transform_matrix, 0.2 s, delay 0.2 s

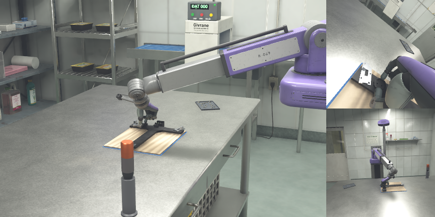R 726 89 22, 6 -5 -100, -3 -100 4, 6, tips 18 28 105, 19 66 105, 7 33 70, -8 29 63, -17 31 57. Base. Camera -70 1789 652, 37 -89 -28, -92 -38 -1
matrix: 0.997 -0.033 0.063 0.726 -0.031 -0.998 -0.046 0.089 0.065 0.044 -0.997 0.022; gripper: 0.006; thumb: 0.018 0.028 0.105; index: 0.019 0.066 0.105; middle: 0.007 0.033 0.070; ring: -0.008 0.029 0.063; little: -0.017 0.031 0.057
base: 0.000 0.000 0.000

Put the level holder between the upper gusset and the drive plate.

matrix: 1.000 -0.022 0.007 0.726 -0.022 -0.998 -0.054 0.092 0.009 0.053 -0.999 0.020; gripper: 0.000; thumb: 0.018 0.035 0.102; index: 0.019 0.059 0.102; middle: 0.007 0.033 0.071; little: -0.016 0.031 0.057
